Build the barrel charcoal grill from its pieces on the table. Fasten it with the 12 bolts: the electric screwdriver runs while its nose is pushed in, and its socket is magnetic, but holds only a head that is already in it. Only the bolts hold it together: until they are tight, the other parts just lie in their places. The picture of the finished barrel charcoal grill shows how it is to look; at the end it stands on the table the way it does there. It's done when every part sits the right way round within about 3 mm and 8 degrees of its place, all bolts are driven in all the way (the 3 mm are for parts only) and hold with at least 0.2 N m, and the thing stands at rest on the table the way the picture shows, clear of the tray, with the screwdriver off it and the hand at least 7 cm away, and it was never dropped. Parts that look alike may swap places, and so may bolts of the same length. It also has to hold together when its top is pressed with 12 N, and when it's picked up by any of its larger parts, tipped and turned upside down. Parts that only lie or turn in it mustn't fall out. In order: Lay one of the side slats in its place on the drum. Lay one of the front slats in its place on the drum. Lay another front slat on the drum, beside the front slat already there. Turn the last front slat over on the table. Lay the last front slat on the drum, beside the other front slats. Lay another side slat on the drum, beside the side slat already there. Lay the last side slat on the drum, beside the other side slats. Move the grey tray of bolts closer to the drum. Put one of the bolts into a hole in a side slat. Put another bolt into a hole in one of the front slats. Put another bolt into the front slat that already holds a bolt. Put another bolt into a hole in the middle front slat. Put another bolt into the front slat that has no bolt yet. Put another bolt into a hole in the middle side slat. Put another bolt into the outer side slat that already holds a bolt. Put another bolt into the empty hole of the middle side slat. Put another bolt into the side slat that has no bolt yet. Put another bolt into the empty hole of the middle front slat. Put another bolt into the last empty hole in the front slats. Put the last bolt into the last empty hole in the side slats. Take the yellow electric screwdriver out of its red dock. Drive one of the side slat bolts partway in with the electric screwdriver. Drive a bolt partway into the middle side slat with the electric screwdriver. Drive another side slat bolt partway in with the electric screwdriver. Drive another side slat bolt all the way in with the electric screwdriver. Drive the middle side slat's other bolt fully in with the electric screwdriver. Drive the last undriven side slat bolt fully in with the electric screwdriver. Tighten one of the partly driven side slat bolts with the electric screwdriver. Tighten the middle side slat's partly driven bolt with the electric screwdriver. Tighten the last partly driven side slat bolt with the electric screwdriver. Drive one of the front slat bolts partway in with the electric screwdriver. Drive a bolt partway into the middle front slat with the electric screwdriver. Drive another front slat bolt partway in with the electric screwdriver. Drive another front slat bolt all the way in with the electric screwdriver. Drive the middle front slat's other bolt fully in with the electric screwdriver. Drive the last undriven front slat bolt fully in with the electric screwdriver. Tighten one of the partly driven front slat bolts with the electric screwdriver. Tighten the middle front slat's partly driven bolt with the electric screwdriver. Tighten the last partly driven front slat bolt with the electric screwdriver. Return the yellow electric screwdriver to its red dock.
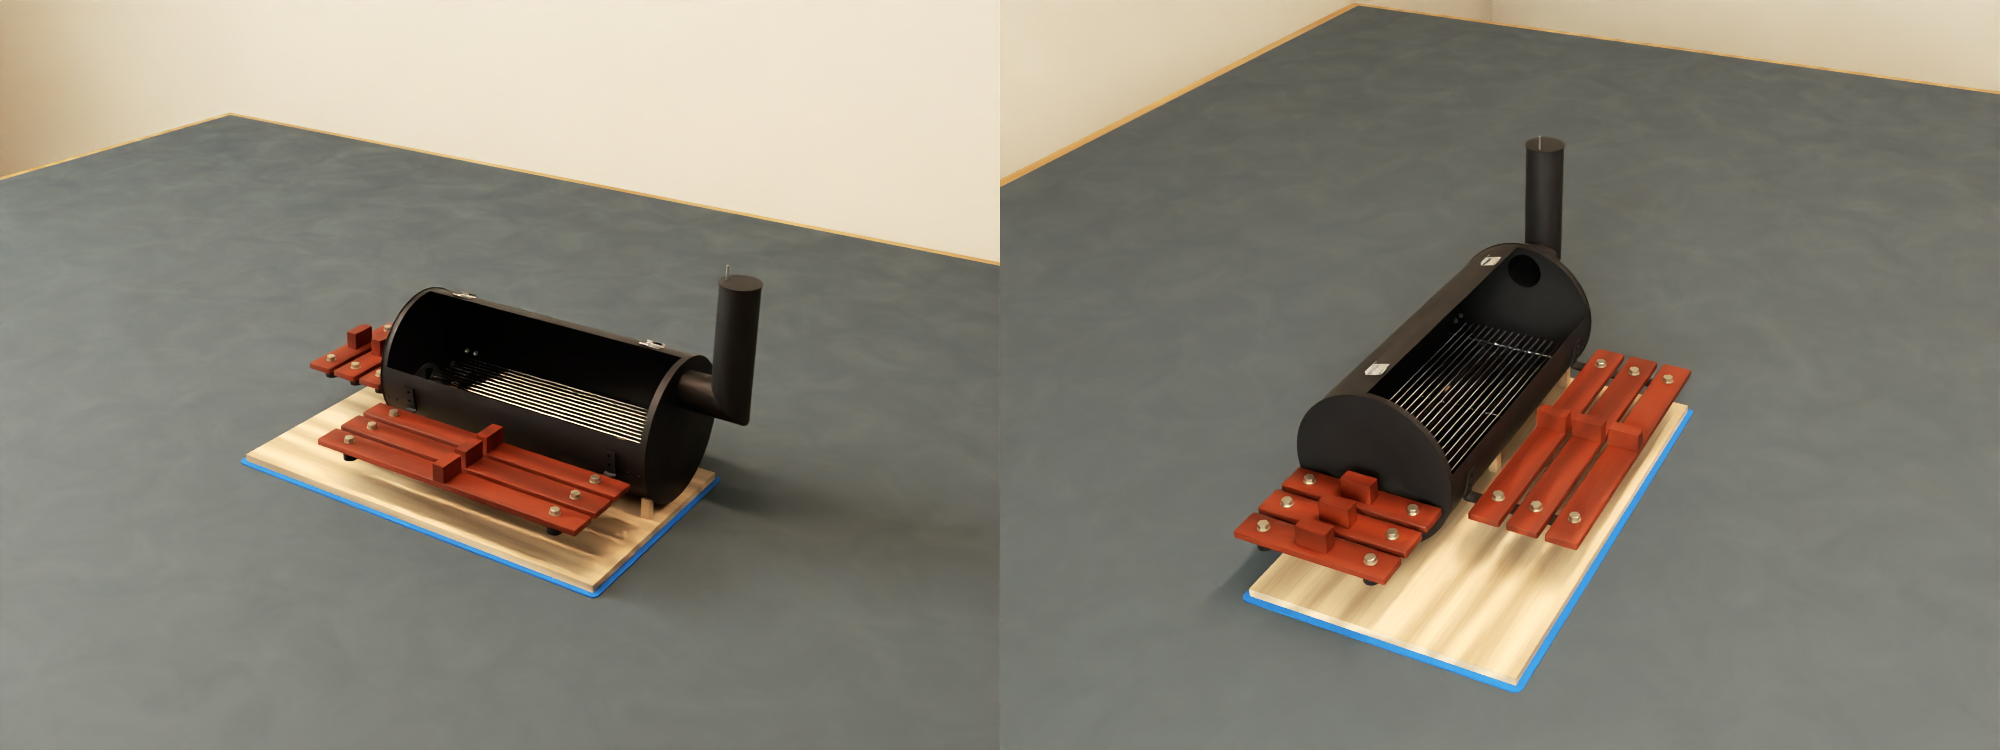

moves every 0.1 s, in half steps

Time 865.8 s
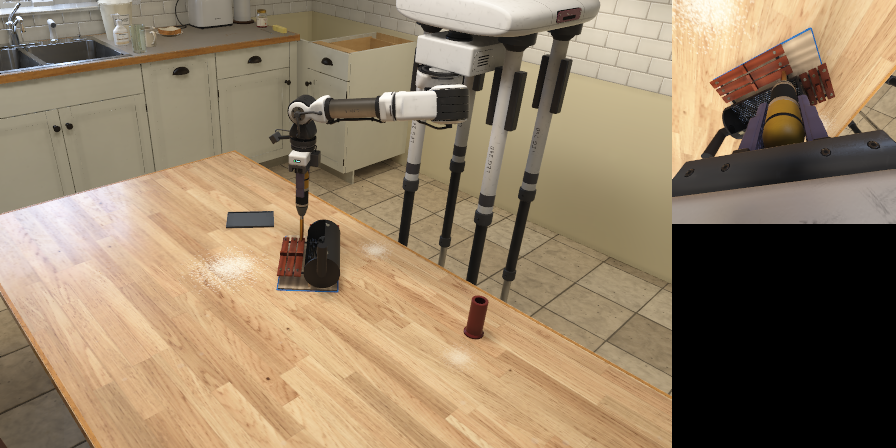C530 R487673592500600500522500598036e573601570

R498500502
hold
R496500501
R498500498
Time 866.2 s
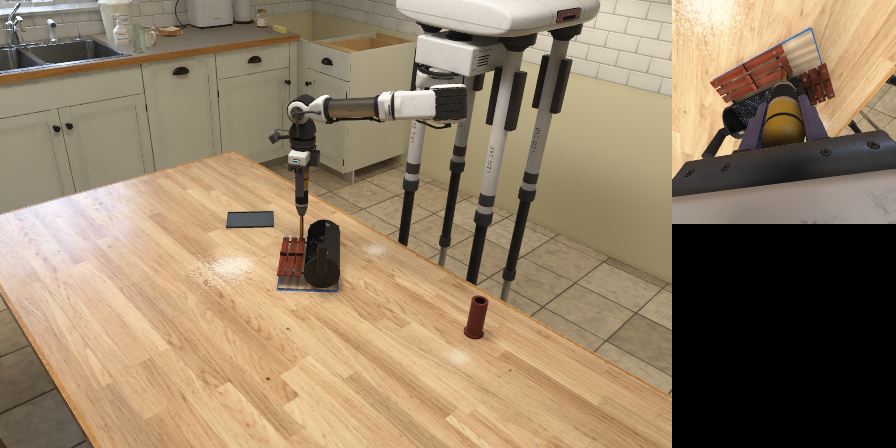C530 R486673592500600500522500598036e572600570

R499500496
hold
R501500496
R502500498
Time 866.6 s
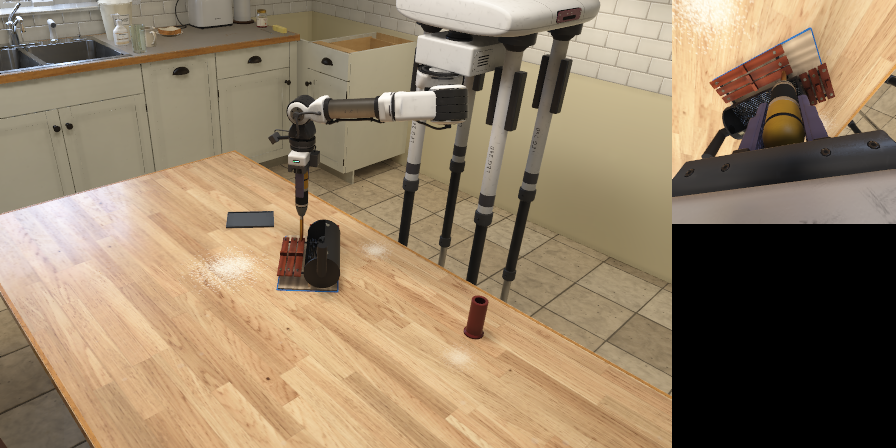C530 R486673592500600501522499598036e573601570

R502500500
R502500502
R500500502
hold
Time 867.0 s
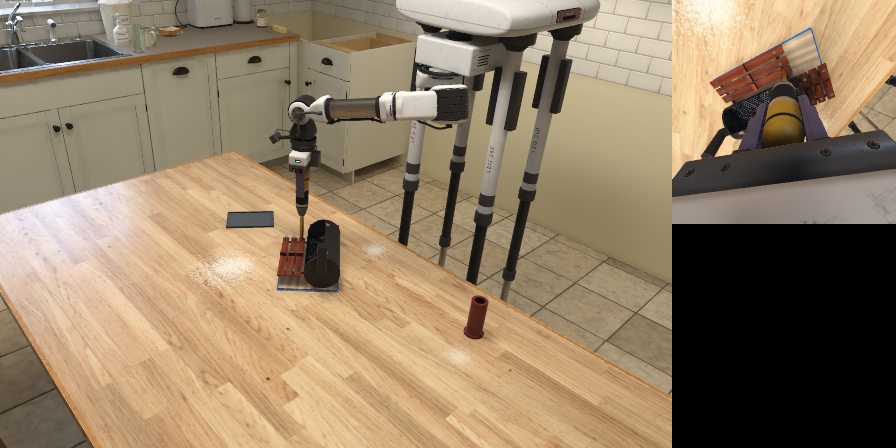C530 R487673592500600500522500598036e573601570

R498500500
hold
hold
hold
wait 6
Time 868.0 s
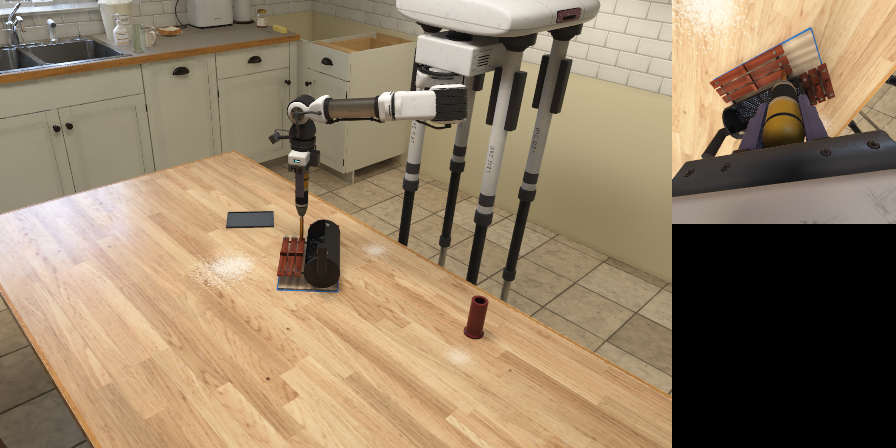C530 R486673592500600500522500598036e573600570

hold
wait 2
R500502498
hold
R498504500
